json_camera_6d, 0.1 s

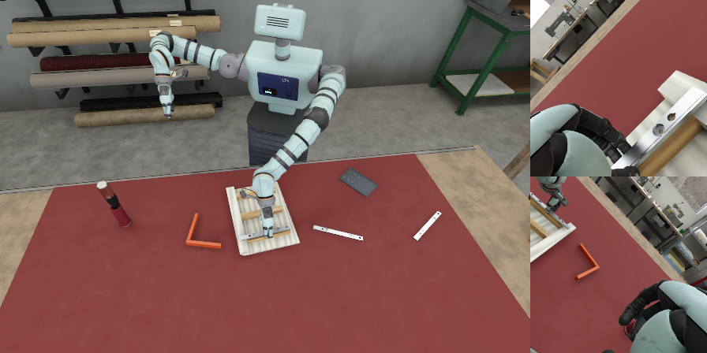R -367 -242 1129, -2 66 75, 5 75 -66, 17, tips 14 18 91, 14 61 91, 5 36 62. L 2 205 1070, -3 68 73, -26 -71 65, 11, tips 13 -29 103, 19 -53 105, 5 -53 105. Base. Camera 981, 1 -66 -75
{"right": {"position": [-0.367, -0.242, 1.129], "rotation": [0.999, -0.026, 0.045, 0.049, 0.747, -0.663], "gripper": 0.017, "thumb": [0.014, 0.018, 0.091], "index": [0.014, 0.061, 0.091], "middle": [0.005, 0.036, 0.062]}, "left": {"position": [0.002, 0.205, 1.070], "rotation": [-0.965, 0.169, -0.199, -0.259, -0.714, 0.650], "gripper": 0.011, "thumb": [0.013, -0.029, 0.103], "index": [0.019, -0.053, 0.105], "middle": [0.005, -0.053, 0.105]}, "base": [0.000, 0.000, 0.000]}

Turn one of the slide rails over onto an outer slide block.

{"right": {"position": [-0.367, -0.242, 1.129], "rotation": [0.999, -0.026, 0.045, 0.049, 0.746, -0.664], "gripper": 0.018, "thumb": [0.013, 0.018, 0.091], "index": [0.014, 0.060, 0.091], "middle": [0.005, 0.037, 0.062]}, "left": {"position": [0.003, 0.206, 1.070], "rotation": [-0.965, 0.165, -0.204, -0.259, -0.708, 0.657], "gripper": 0.000, "thumb": [0.015, -0.045, 0.097], "index": [0.018, -0.043, 0.101], "middle": [0.005, -0.046, 0.102]}, "base": [0.000, 0.000, 0.000]}
